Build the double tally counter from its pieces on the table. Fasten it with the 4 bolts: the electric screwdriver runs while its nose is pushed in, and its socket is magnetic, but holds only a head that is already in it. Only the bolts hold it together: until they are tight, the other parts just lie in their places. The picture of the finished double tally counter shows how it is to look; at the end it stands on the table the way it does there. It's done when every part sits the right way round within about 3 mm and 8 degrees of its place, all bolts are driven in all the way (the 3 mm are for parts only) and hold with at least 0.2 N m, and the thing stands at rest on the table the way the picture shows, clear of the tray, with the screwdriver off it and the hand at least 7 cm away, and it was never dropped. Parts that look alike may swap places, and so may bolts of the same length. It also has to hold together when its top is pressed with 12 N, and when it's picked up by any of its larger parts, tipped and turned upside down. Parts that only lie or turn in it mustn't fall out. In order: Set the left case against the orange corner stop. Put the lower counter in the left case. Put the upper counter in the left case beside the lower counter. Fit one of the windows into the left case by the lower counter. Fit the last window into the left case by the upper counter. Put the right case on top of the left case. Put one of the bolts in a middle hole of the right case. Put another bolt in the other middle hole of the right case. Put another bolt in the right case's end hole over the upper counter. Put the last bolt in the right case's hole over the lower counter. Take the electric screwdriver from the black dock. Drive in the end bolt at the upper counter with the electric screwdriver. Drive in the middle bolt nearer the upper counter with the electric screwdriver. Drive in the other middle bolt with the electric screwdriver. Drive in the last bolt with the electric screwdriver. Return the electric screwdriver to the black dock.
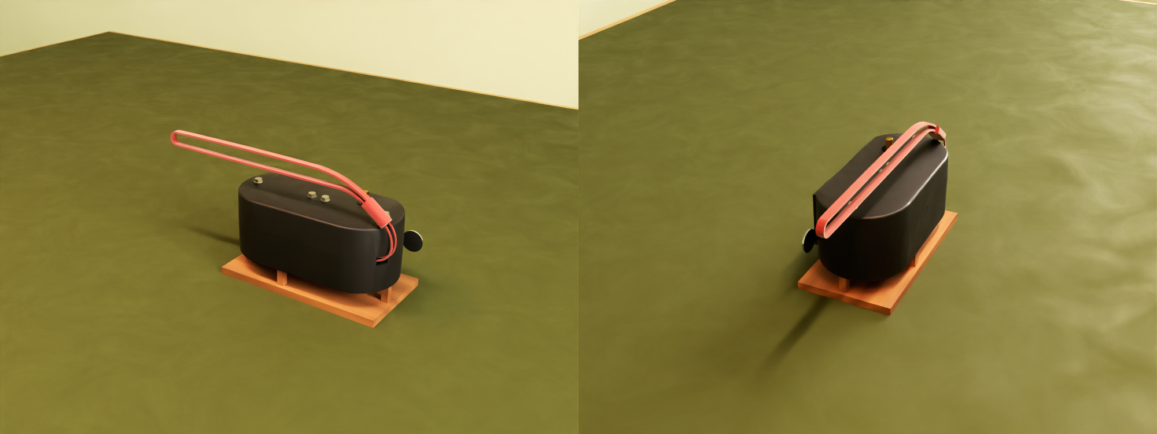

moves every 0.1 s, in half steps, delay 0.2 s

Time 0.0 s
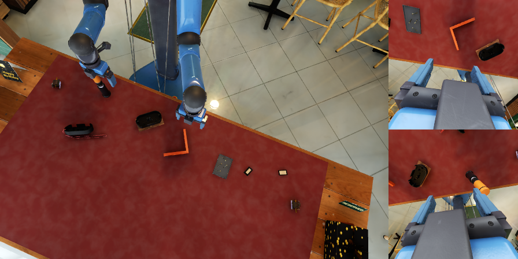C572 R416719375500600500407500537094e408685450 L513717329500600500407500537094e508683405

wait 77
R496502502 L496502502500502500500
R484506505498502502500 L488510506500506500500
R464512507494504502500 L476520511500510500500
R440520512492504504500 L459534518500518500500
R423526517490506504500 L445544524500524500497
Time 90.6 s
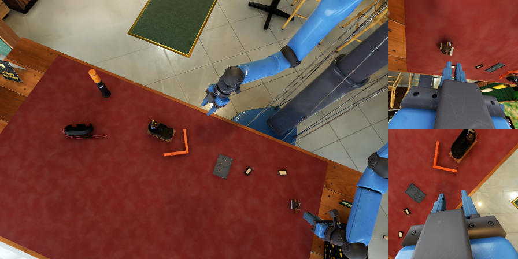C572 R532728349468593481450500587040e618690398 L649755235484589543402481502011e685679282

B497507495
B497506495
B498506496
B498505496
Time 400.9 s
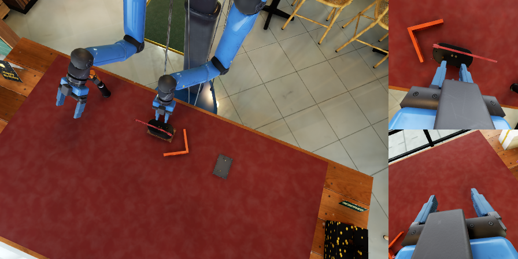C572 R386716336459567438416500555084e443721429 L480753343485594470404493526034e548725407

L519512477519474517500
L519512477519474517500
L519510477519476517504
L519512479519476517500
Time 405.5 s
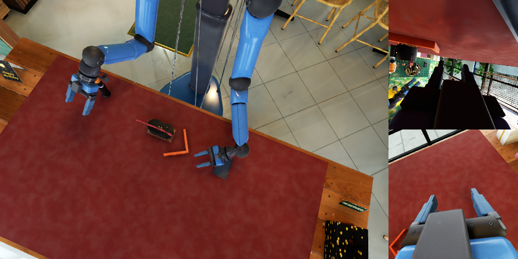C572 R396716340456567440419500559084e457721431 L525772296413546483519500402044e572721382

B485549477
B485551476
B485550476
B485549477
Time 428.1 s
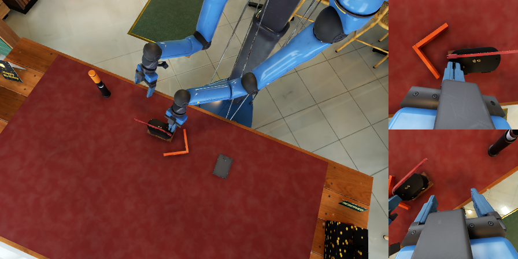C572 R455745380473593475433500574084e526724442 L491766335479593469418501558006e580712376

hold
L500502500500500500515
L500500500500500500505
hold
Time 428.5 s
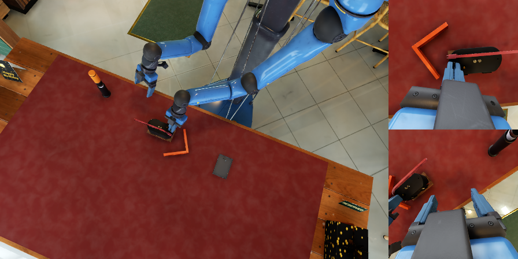C572 R455745380473593475433500574084e526724442 L491767335479593469418501558006e580712376

hold
hold
L500500500
hold
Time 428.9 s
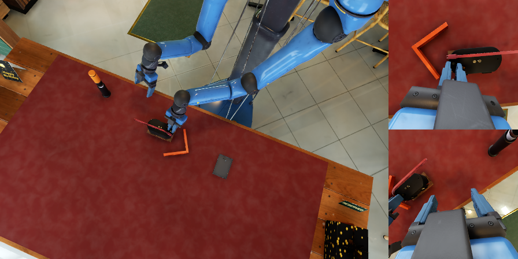C572 R455745380473593475433500574084e526724442 L491767335479593469418501558011e580712376

hold
hold
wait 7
L501496502
L502492501
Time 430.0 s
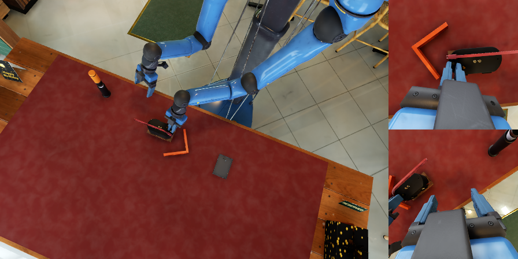C572 R455745380473593475433500574084e526724442 L491767335479593469418501558011e580712376

L503486503
L504480505
L505468509
L505458511500500500511
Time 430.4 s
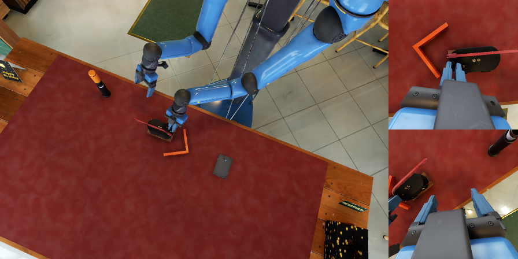C572 R455745380473593475433500574084e526724442 L492765335479593469418501558011e581713376

L508454512
L508454512500500500519
L507464510
L504478507
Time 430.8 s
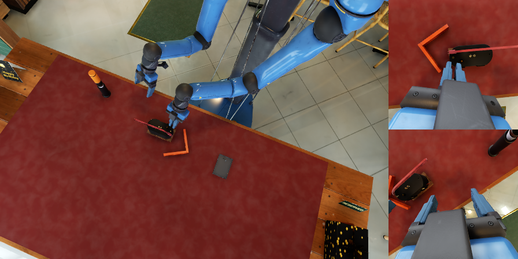C572 R455745380473593475433500574084e526724442 L493756338479593469418501558011e582713377

L501490504
L500496500
hold
hold
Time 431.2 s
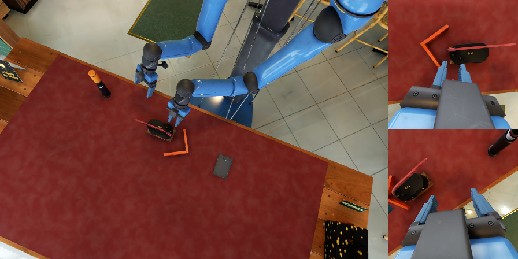C572 R455745380473593475433500574084e526724442 L494751339479593469418501558030e582714377

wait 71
L502500501502498499500
L506504500506496500500
L513508500513492500505
L520512502519486501500
L526514503525482501503
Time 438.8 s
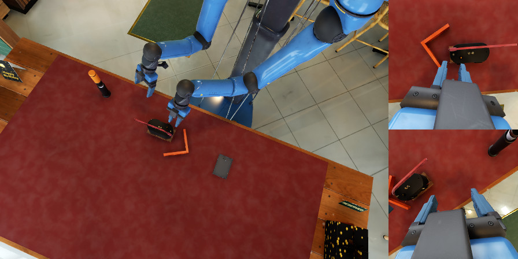C572 R455745380473593475433500574084e526724442 L494752339479593471418500557030e582714377

L528516502527480500500
L528516502527480500504
L526514503529480500500
L528514502529480500503
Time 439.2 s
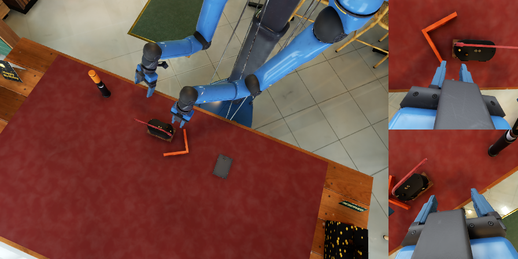C572 R455745380473593475433500574084e526724442 L499755340482597485411490545033e584714374

L528516502528480502500
L528518502528480502500
L528516502529480500500
L526514503529480500500
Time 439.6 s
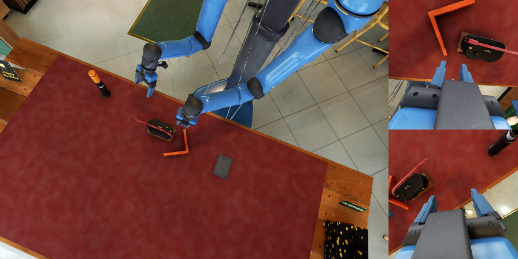C572 R455745380473593475433500574084e526724442 L505758340482598503405482527036e587715371

L526512503527480500500
L526512503527480500504
L526514503528478502500
L525514501528478502505
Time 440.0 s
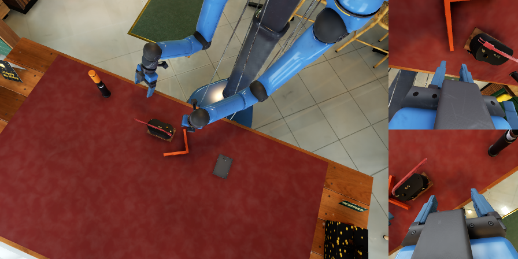C572 R455745380473593475433500574084e526724442 L511762341480596522403478508036e591716369

L523512501529480500500
L523512501529482500506
L523512501528480502500
L525512501528480502500
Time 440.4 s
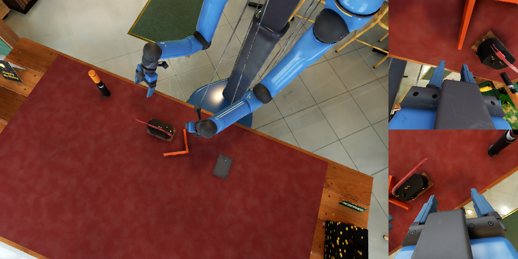C572 R455745380473593475433500574084e526724442 L517765341475589538403478487041e596717366

L525512501527480500500
L525510501527480500500
L525512501527480500500
L523512501528480502505
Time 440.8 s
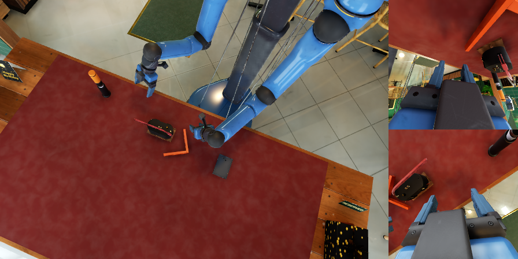C572 R455745380473593475433500574084e526724442 L522767341467579552407482468042e600719365

L523512499530480501500
L522512497527480500500
L521510500525480501500
L519508501521484500497
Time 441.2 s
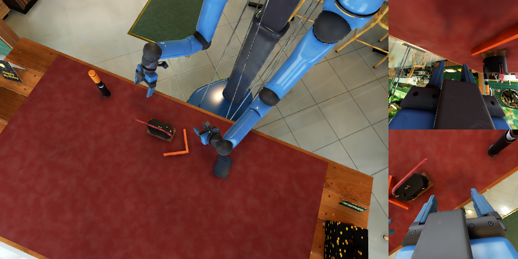C572 R455745380473593475433500574084e526724442 L527770341457566562413490451046e604720365

L512506498515490500500
L506502498509494502500
hold
hold
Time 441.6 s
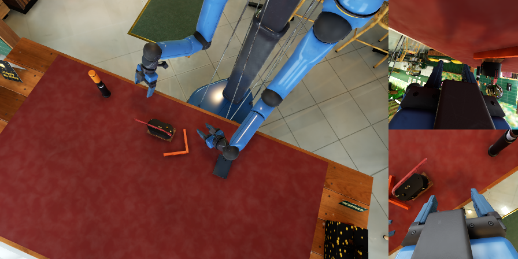C572 R455745380473593475433500574084e526724442 L531772341450555566420499440047e607720364

L500500500
hold
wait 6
B501504500
B504514500
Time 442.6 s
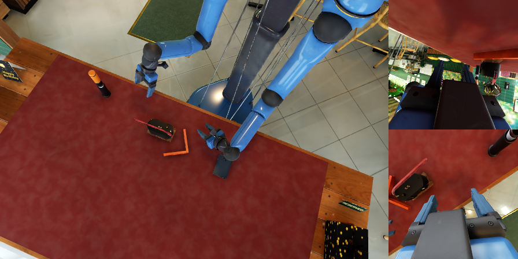C572 R455745380473593475433500574084e526724442 L532772341449554567421500439044e607720364

B508527499
B511540499
B514549499
B515555499
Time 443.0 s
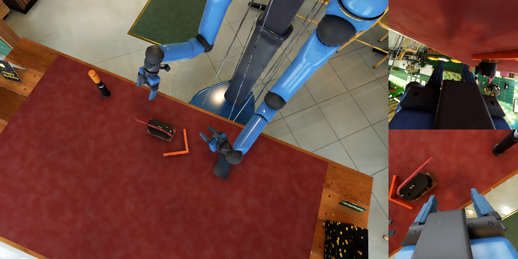C572 R459745374473593475433501574084e530724437 L536772335449555566421500439044e611720359

B516557499
B515555499
B514549499
B512541499
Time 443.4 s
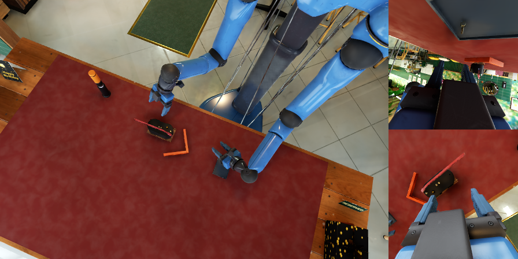C572 R476745353472593475433500574084e545724418 L552772314449554567420500439044e626720340

B509531500
B505518500
hold
hold
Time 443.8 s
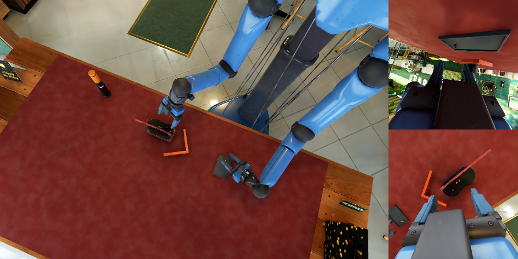C572 R487745339472593476433499574084e557724403 L563772300449554567420500439044e638720325

hold
hold
hold
hold
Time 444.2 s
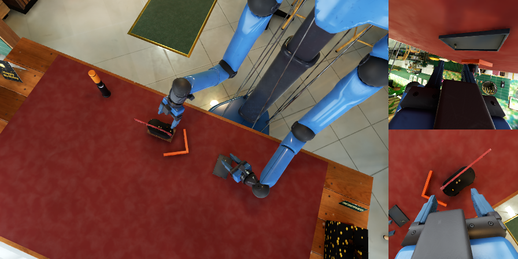C572 R486745341473593475433500574084e558724401 L562772301449555567420500440044e639720324

hold
hold
hold
hold
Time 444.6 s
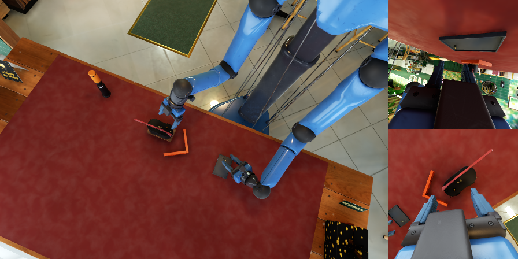C572 R487745340472593476433500574084e558724401 L563772300449554567420500440044e639720324

hold
hold
hold
hold
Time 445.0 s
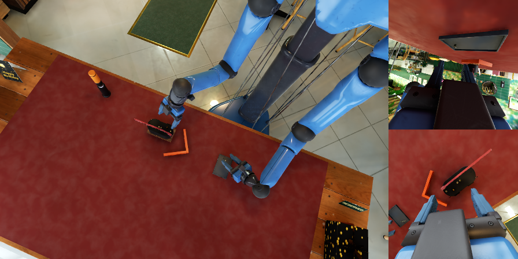C572 R486745340473593475433500574084e558724401 L563772301449554567420500440044e639720324

hold
hold
hold
hold
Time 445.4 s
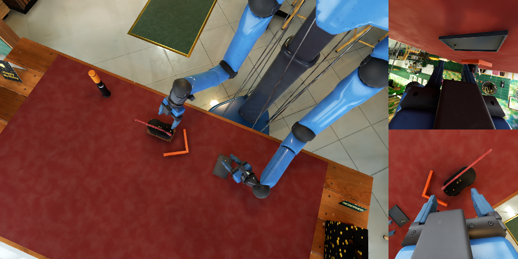C572 R486745340472593475433500574084e558724401 L563772301449554567420500440044e639720324

hold
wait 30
L502500499503496501500
L504500499503492503500
L506500498506484506500
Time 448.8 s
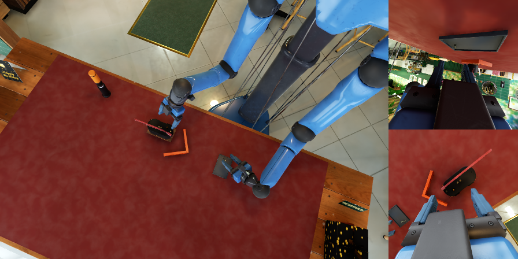C572 R486745340472593475433500574084e558724401 L563772300449554567421500439044e639720324

L508500498509478510500
L508500498509480508500
L504498499506488505500
L502498499503494503500
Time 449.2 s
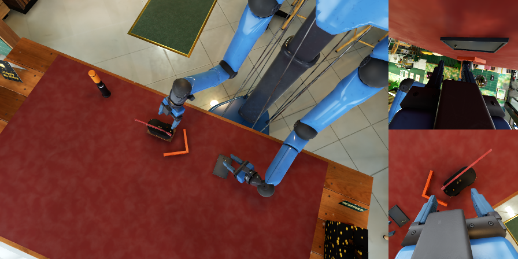C572 R486745340473593475433500574084e558724401 L564772300438548562429499430044e643722327

hold
hold
hold
L500500500
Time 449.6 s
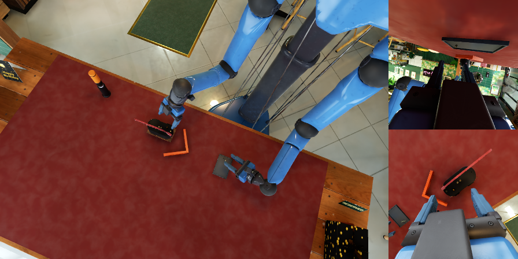C572 R486745340473593475433500574084e558724401 L565772300434545561432500427044e645722329

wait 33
L500500500500500500492
L498502501
L495506504500500500473
L494512506500502500500
L492516509500502500470
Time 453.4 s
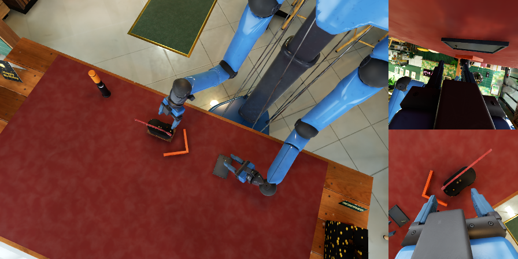C572 R486745340472593475433500574084e558724401 L564773300434545561432500427044e644722329

L494518508
L495516506500502500500
L499514503
L500512500
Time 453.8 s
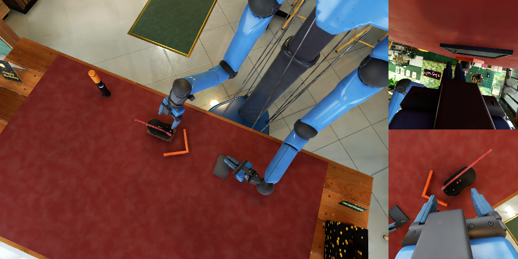C572 R486745340472593475433500574084e558724401 L563776301435545561431500428010e643722328

L500512500
L500512500
L500512500
L500512500
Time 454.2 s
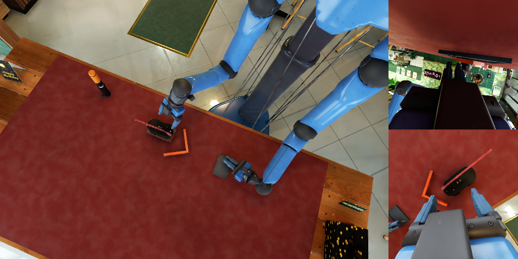C572 R486745340472593475433500574084e558724401 L562779302435545562431500428010e642721326

L500512500
L500510500
L500506500
L500504500
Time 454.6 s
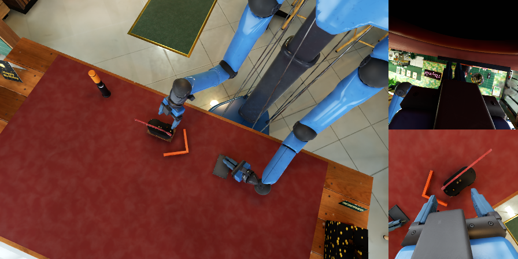C572 R486745340472593475433500574084e558724401 L562782302435545562431500428010e641721325

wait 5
L500500500500500500490
hold
hold
hold
hold
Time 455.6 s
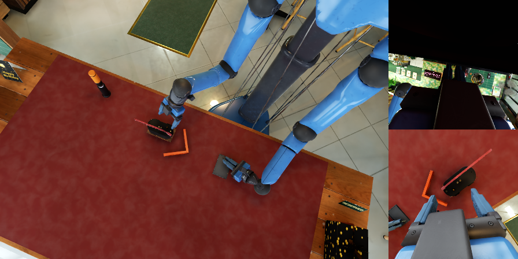C572 R486745340472593475433500574084e558724401 L562783301435545562431500428010e641721324

hold
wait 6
L501498502
L501496502
L500488500
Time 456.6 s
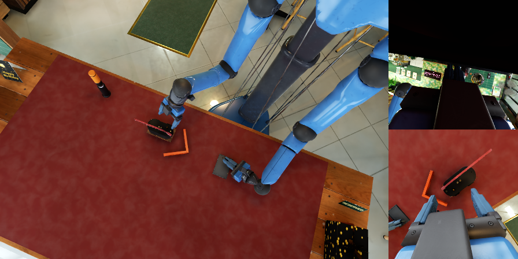C572 R486745340472593475433500574084e558724401 L562783301435545562431500428006e641721324

L500480500
L502474499
L502472499
L501476502
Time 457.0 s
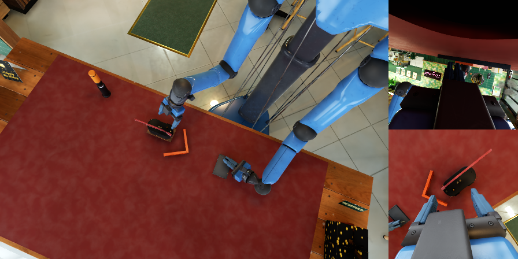C572 R486745340472593475433500574084e558724401 L562780302436545562431500428006e642721326

L501484502
L500490500
hold
hold
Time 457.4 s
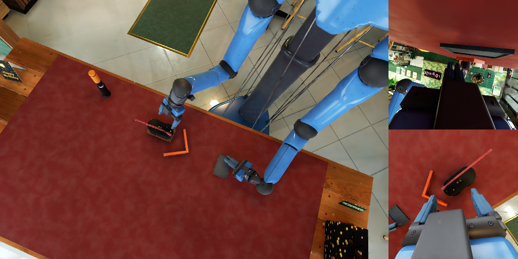C572 R486745340472593475433500574084e558724401 L563776302436545562431500428006e643722328

hold
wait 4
L498498501497502499500
L494496500492504496500
L485490498484508495500
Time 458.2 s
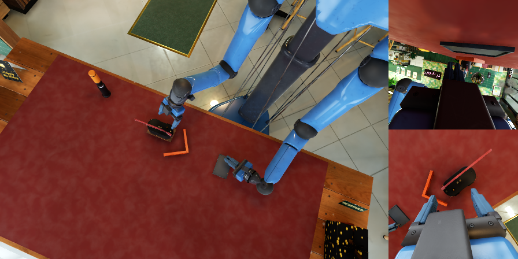C572 R486745340472593475433500574084e558724401 L563775302436545562431500428006e643722328

R500500500 L477486494477510493500
L475484493472512490500
L473484494469514489500
L473484494470514490500
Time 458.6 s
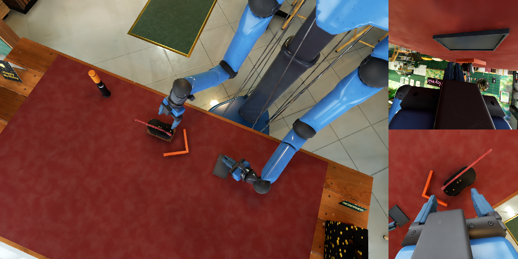C572 R486745340472593475433500574084e558724401 L559773301442557559426494433006e641722328

L473482494472514490500
L473482494471514488500
L473480494469516489500
L473482494470516490500
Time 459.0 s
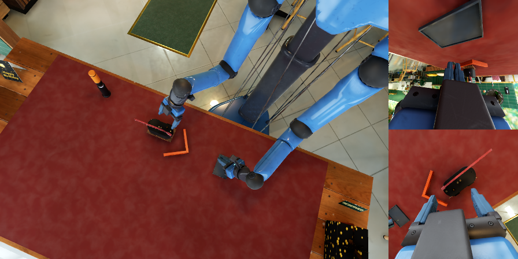C572 R486745340472593475433500574084e558724401 L553769299454574549418486444006e637721327

L472482492470514490500
L473482494472514490500
L472480492472514490500
L474480491469514489500
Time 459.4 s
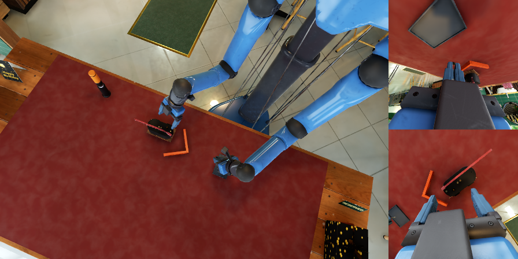C572 R486745340472593475433500574084e558724401 L547765298465587535411481458006e631719327

L472478490469514489500
L472478492470514490500
L472478492470514490500
L472478492471516488500
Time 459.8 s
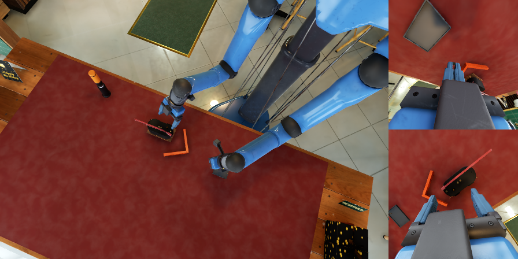C572 R486745340472593475433500574084e558724401 L540761296476595517406481472006e623716327

L472478492471516488500
L474478489470514490500
L474478489470514490500
L474476489470514490500
